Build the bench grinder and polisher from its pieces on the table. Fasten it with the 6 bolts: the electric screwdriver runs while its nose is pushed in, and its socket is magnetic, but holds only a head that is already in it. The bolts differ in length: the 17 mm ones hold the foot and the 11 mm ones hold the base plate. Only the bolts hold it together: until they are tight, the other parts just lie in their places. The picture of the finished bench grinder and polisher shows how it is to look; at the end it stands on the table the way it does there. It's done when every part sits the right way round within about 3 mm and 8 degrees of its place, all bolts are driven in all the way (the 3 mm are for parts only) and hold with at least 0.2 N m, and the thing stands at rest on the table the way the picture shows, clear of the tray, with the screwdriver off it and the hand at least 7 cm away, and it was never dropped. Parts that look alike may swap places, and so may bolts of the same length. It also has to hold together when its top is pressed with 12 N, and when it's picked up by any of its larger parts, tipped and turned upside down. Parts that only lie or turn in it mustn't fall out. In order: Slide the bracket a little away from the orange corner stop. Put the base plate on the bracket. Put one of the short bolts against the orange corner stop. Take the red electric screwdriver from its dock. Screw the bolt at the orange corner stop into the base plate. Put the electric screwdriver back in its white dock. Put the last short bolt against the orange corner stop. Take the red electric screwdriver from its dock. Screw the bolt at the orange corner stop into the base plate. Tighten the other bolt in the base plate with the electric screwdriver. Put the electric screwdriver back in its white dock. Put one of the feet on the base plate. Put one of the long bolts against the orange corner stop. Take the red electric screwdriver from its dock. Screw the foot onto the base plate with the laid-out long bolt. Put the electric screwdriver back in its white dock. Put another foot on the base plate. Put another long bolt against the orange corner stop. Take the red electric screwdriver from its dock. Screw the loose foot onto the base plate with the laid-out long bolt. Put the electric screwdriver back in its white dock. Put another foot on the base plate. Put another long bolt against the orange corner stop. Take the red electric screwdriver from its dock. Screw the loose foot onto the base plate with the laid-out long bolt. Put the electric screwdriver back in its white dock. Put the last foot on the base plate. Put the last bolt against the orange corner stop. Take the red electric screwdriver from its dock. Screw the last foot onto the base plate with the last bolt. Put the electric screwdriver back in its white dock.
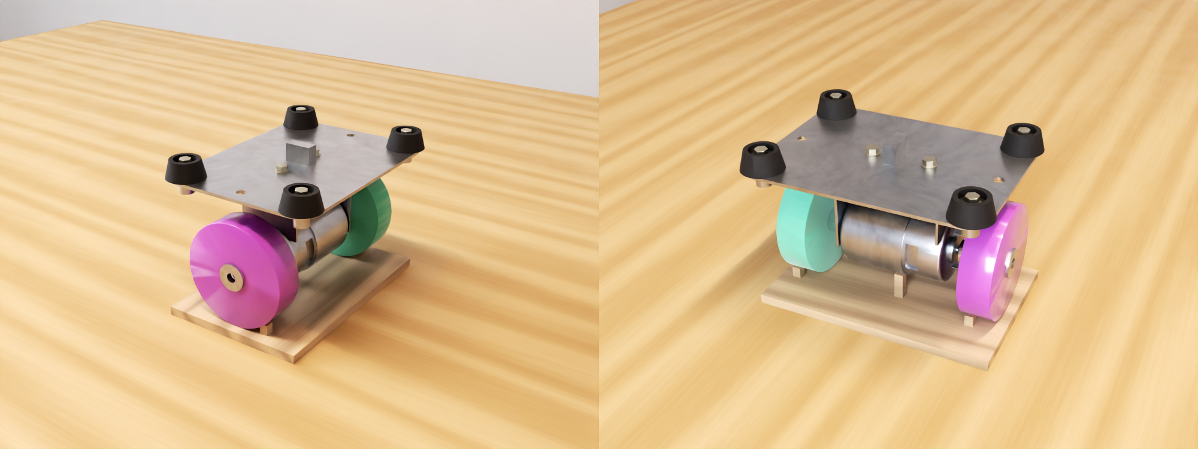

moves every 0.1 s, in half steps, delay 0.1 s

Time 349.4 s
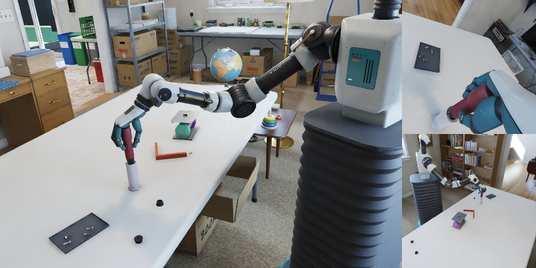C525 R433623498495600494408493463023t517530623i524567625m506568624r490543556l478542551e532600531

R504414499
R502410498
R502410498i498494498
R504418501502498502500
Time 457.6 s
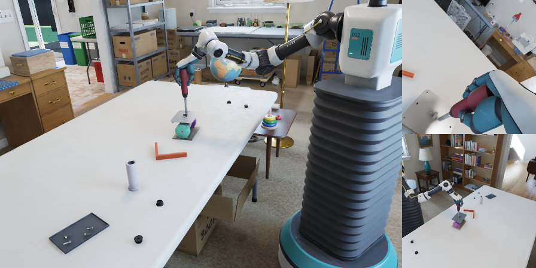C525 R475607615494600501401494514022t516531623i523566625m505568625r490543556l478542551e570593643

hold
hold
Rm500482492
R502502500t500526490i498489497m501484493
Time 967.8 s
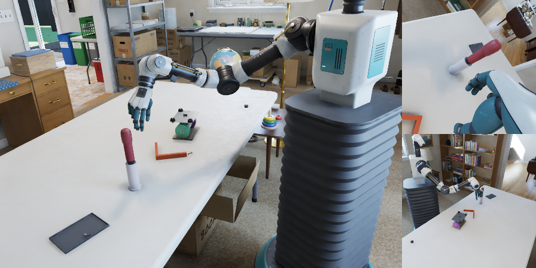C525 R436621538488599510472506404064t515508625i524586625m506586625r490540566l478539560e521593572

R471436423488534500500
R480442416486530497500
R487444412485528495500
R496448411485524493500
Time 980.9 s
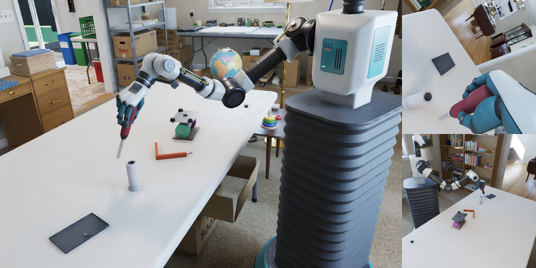C525 R433612510457590506467490406023t517528624i524565625m506567625r490543556l478542551e529605558

R534544533523472535500
R538544532525472536500t500517495
R545542532526470534500
R551542531526468534500
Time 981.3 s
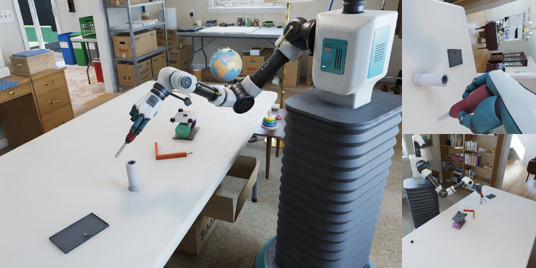C525 R439622518433574509488502401023t517528624i524565625m506567625r490543556l478542551e540614572

R554538527526466532500m500491497
R558538526527466530500
R564536525525466529500
R571538525525464529500t499518495
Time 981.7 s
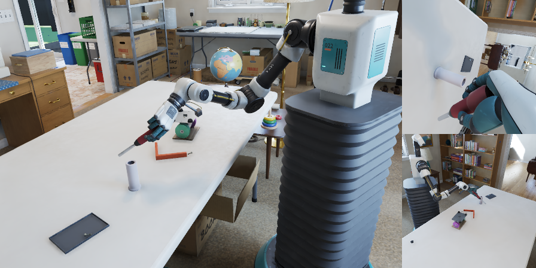C525 R450630523417555503510521403023t517528624i524565625m506567625r490543556l478542551e552618587

R577536524525464528500
R581536523525462526500t499517494
R585534521523462525500
R586532519522462523500
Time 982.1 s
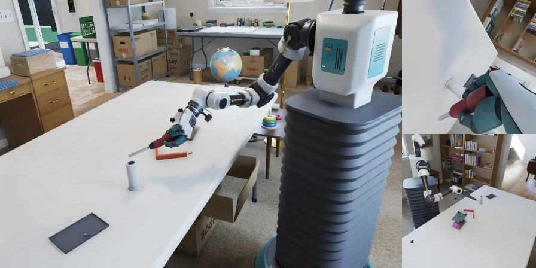C525 R466638528408538487529542414023t516528624i524565625m506567625r490543556l478542551e565615604

R580526516520466520500
R567520514515470515500t499517495
R549514508510478510500
R534510505507486507500
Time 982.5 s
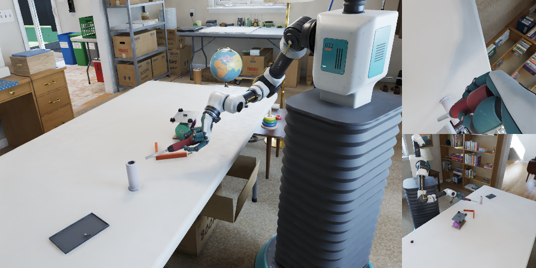C525 R481643531409528470541556429023t516528623i524565625m506567625r490543556l478542551e573609615

R516502501
hold
R500496498
hold
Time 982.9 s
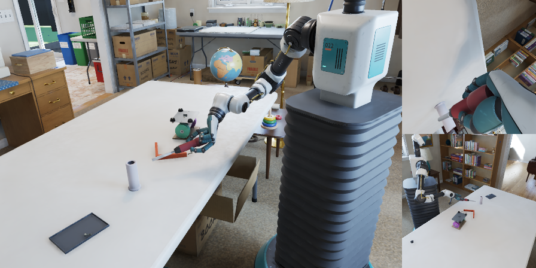C525 R484644531410527467543559431023t516528624i524565625m506567625r490543556l478542551e575608616

hold
hold
B495499500
B485497500
B473495500
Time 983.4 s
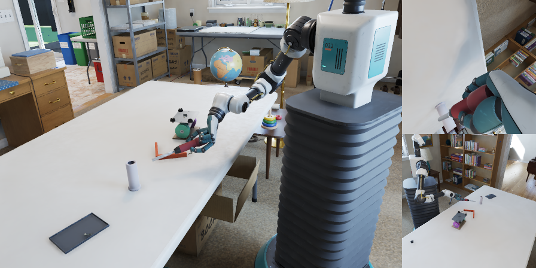C525 R485645532410527467543559431023t516528624i524565625m506567625r490543556l478542551e576608618

R509494506 B462493499
B452491499
B445490499
B442490499
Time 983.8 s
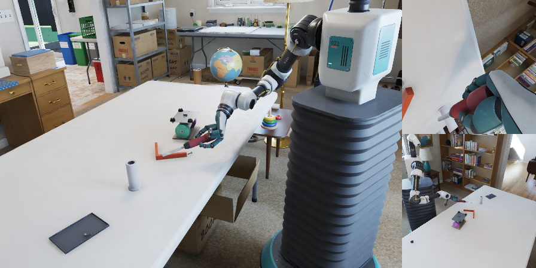C525 R497645546410527467543559431023t516528624i524565625m506567625r490543556l478542551e590608634

B440489499
B442489499
B447490499
B453491499
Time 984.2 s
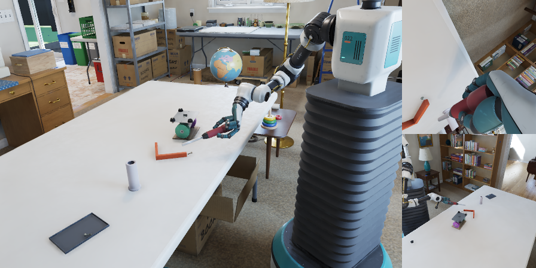C525 R515644565409527467542559431023t516528624i524565625m506567625r490543556l478542551e608608652

B463493499
B473495499
B485497500
hold
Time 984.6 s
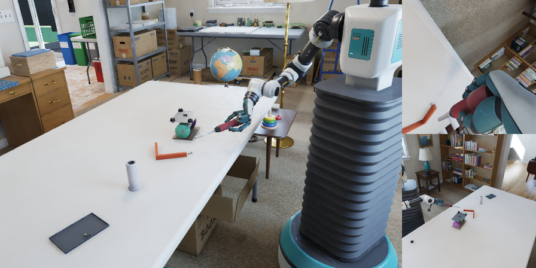C525 R526644577409527467542559431023t516528624i524565625m506567625r490543556l478542551e616609661

hold
hold
hold
hold
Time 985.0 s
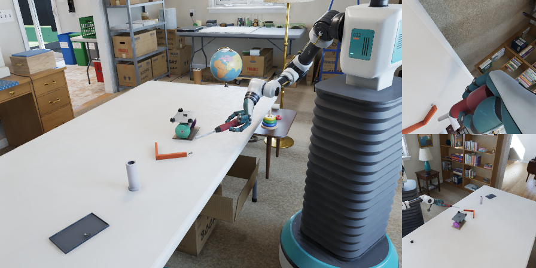C525 R525645576409527468542559431023t516528624i524565625m506567625r490543556l478542551e616608661

hold
hold
hold
hold
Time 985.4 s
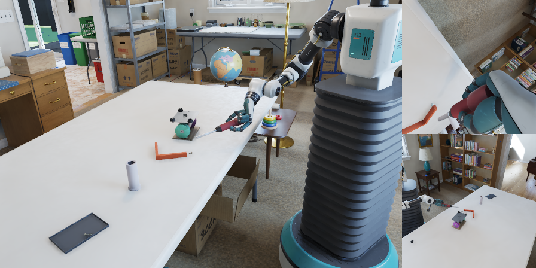C525 R525645577409527467542559431023t516528624i524565625m506567625r490543556l478542551e616608661

hold
hold
hold
R500504498
R500516498m500490496
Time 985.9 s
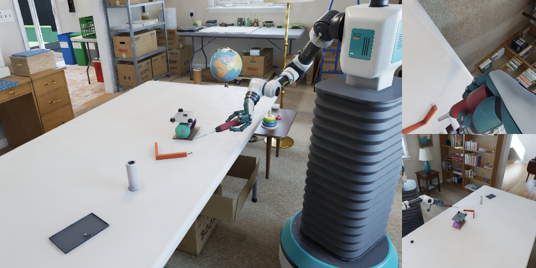C525 R525645577409527467542559431023t516528624i524565625m506567625r490543556l478542551e616609661

R500528498
R503534496
R503534496
R503532496
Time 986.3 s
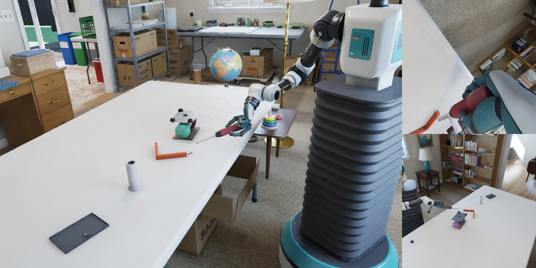C525 R525652577409527468542559431023t516528624i524565625m506567625r490543556l478542551e620613656

R503524496
R502514498
R500502498
R500498498
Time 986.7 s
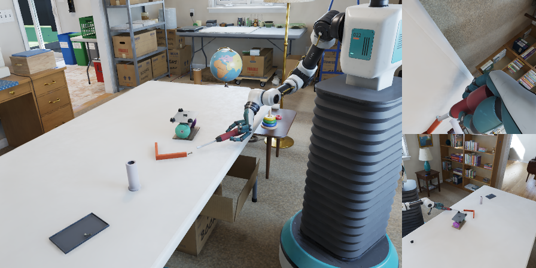C525 R525657577409527468542559431023t516528624i524565625m506567625r490543556l478542551e622615654

hold
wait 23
R500500498
R498504498500498500500
R496508497
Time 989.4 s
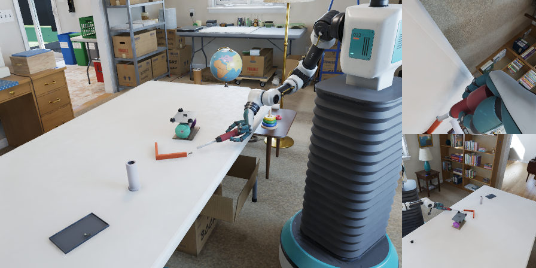C525 R525657576409527467542559431023t516528624i524565625m506567625r490543556l478542551e621616654

R494512499500498502500
R494514499
R494512499500498502500
R496506497
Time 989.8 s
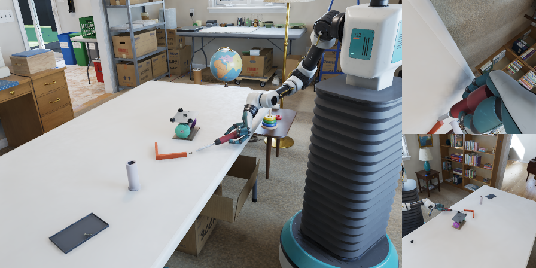C525 R524660576410526466543559431023t516528624i524565625m506567625r490543556l478542551e621617652

R498504498
hold
hold
hold
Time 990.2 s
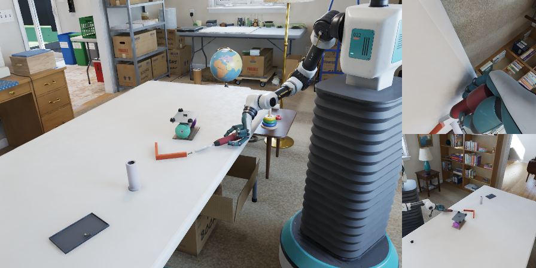C525 R523662576410526466543559432023t516528624i524565625m506567625r490543556l478542551e621617651

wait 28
R498494498
R495490495502500498500
R491490494503500496500
R489492494
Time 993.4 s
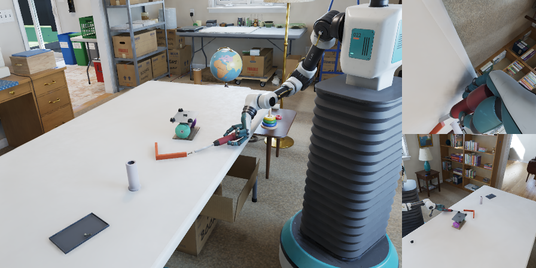C525 R522661576410527466544559432023t516528624i524565625m506567625r490543556l478542551e620617651

R491496496t501517495
R491496496
R491496496
R489496496
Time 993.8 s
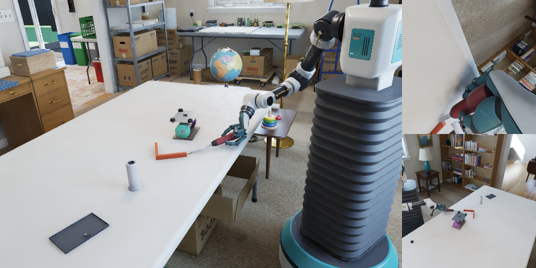C525 R520661575410527466544559432023t516528624i524565625m506567625r490543556l478542551e618618650

R489496496
R489496496t500517495
R491496496
R491498496
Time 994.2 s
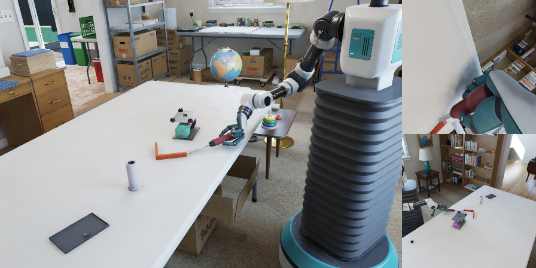C525 R517661575410528466544559432023t516528624i524565625m506567625r490543556l478542551e616618648

R489496496
R489496496500498500500
R491496496
R491496496
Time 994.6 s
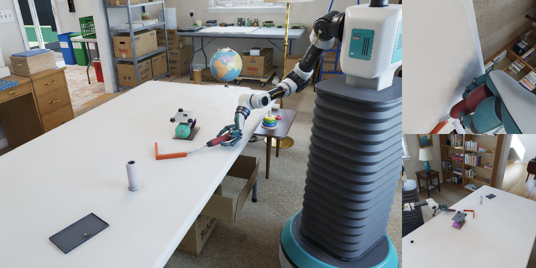C525 R515661574410528465544559433023t516528624i524565625m506567625r490543556l478542551e614618647

R491496496
R489496496
R491496496
R491494496
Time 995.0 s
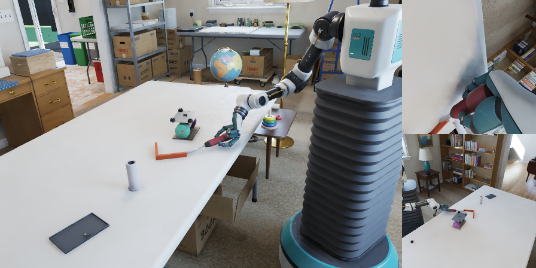C525 R512661573410527465544559433023t516528624i524565625m506567625r490543556l478542551e612619646

R491496496500498500500
R491496496
R491496496
R489494496
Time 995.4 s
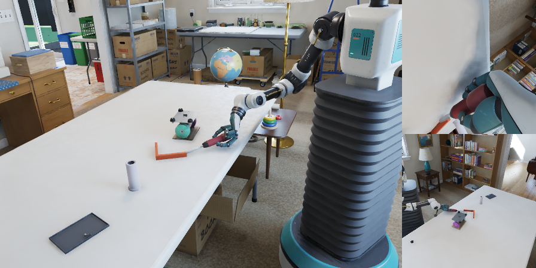C525 R510661573411528464545559433023t516528624i524565625m506567625r490543556l478542551e610619644

R489496496
R491496496
R493496496
R491494496500498500500
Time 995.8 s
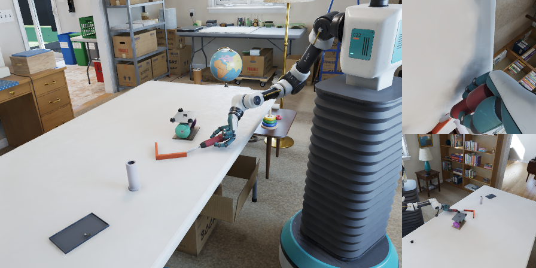C525 R507661572411528464545559433023t516528624i524565625m506567625r490543556l478542551e608619643

R491494496
R490496498
R491496496
R491496496
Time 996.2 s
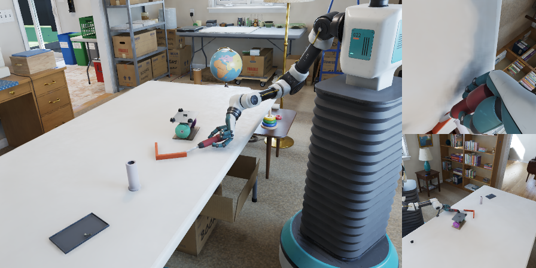C525 R505661572411528464546559433023t516528624i524565625m506567625r490543556l478542551e606619642

R491496496m500490496
R490496498500498500500i498491498
R490494498
R490494500i498491497
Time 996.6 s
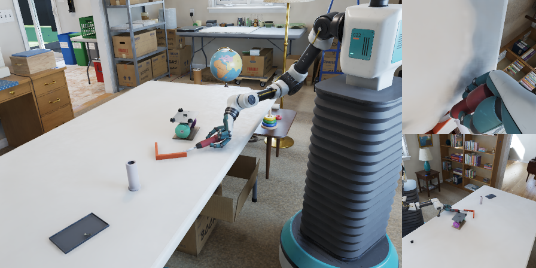C525 R502661571411528463546559434023t516528624i523565625m507567625r490543556l478542551e604619640

R490496500
R490496498
R490496498500498500500
R490496498
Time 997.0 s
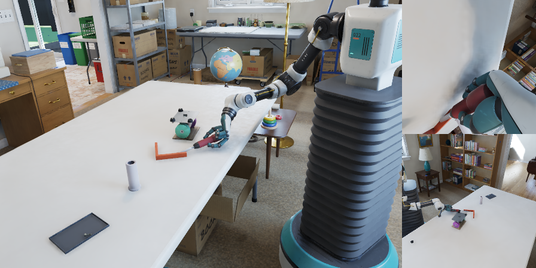C525 R500661571412528462547559434023t516528624i523565625m507567625r490543556l478542551e602619639

R490496500
R490494500
R490494498
R490496498500498500500
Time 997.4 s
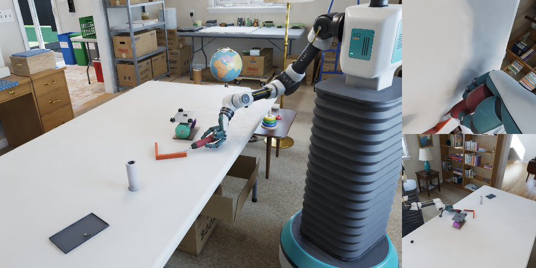C525 R497661571412528462547559434023t516528624i523565625m507567625r490543556l478542551e599618638

R492496498
R490494500
R490494500
R490494498
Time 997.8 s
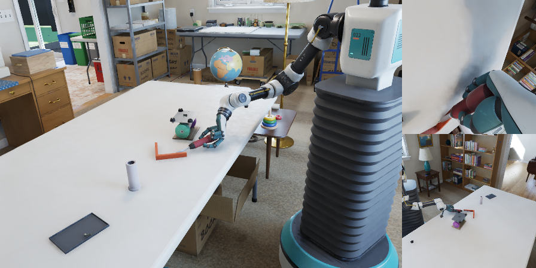C525 R495661571412528461548559435023t516528624i523565625m507567625r490543556l478542551e597618637

R492496498
R490496498
R491494496
R491494496
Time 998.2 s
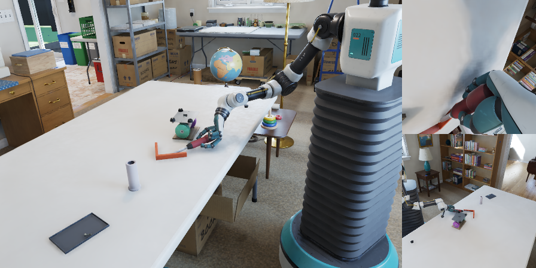C525 R492661571412528461548559435023t516528624i523565625m507567625r490543556l478542551e595618635

R493496496
R493494496
R492494498
R492496498
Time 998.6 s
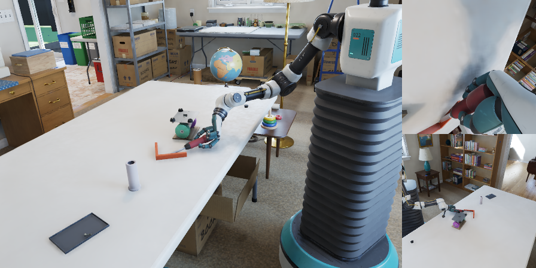C525 R490661570412528461548559435023t516528624i523565625m507567625r490543556l478542551e594617633

R492496498
R493494496
R496494499
R498494498
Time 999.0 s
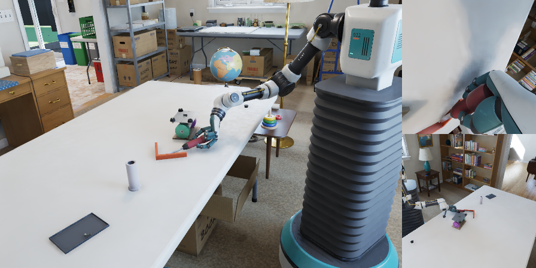C525 R488661570412528461548559435023t516528624i523565625m507567625r490543556l478542551e592617632

R496494497
R495496497
R502496498
R504494499
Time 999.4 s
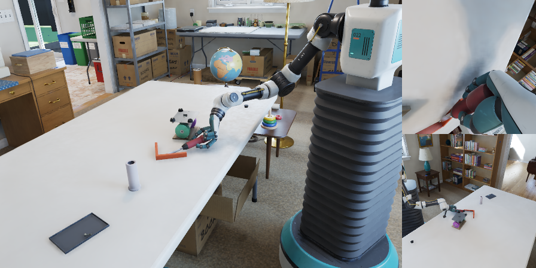C525 R488661570412528461548559435023t516528624i523565625m507567625r490543556l478542551e592617631

hold
Ri499492498
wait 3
R502496498500498500500
R505496497
